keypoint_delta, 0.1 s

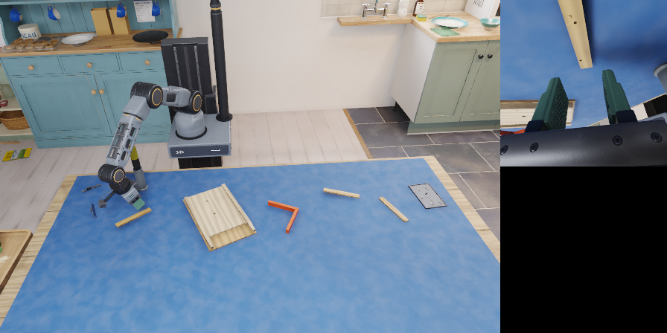R -485 1005 1085, 22 95 23, -69 -1 73, 42. Base. Camera 1085, -2 61 79, 100 3 0

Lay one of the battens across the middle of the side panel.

R515515517461511469468511463
